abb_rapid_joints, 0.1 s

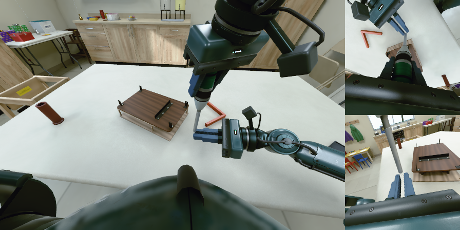R joints 45 68 -66 134 -60 20 -56, 338 -49 132, 17 96 -23, 98 -18 0, 9. L joints 133 4 -92 98 -64 96 -60, 345 -35 298, 29 16 -94, -48 88 0, 37. Torso joints 270. Base. Head 6 45. Camera 110 8 440, 70 7 -71, 10 -99 0
T_ROB_R: MoveAbsJ [45.3,67.6,-65.8,134.3,-60.3,19.9,-55.5], vmax, fine, tool0;
T_ROB_R: g_MoveTo 9.3;
T_ROB_L: MoveAbsJ [133.3,4.4,-91.6,97.6,-63.8,96.4,-60.4], vmax, fine, tool0;
T_ROB_L: g_MoveTo 37.5;
Set_torso [270.0];
Set_base [0.0,0.0,0.0];
Set_head [6.0,44.9];

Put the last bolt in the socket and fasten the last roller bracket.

T_ROB_R: MoveAbsJ [45.0,67.5,-65.7,134.2,-60.2,19.9,-55.9], vmax, fine, tool0;
T_ROB_R: g_MoveTo 9.6;
T_ROB_L: MoveAbsJ [133.5,4.4,-91.5,97.4,-63.7,96.6,-60.6], vmax, fine, tool0;
T_ROB_L: g_MoveTo 0.4;
Set_base [0.0,-0.1,0.0];
Set_head [6.2,45.1];
